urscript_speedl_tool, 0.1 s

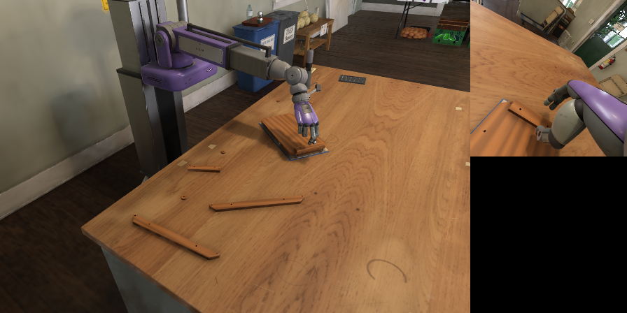R 263 619 993, 2 100 3, 27 2 -96, 41, tips 15 19 122, 24 76 123, 7 76 123, -9 32 78, -18 32 70. Base. Camera 698, -1 58 82, 100 2 0

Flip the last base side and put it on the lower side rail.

speedl(in_tool([-0.142, -0.071, -0.044, -0.09, -0.02, 0.39]), a=5)
rq_move(179)
set_thumb([0.000, 0.071, -0.010])
set_index([-0.010, -0.033, 0.000])
set_middle([0.000, -0.043, -0.010])
set_ring([0.000, -0.009, -0.035])
set_little([0.008, -0.013, -0.036])
set_base([0.000, 0.000, 0.00])
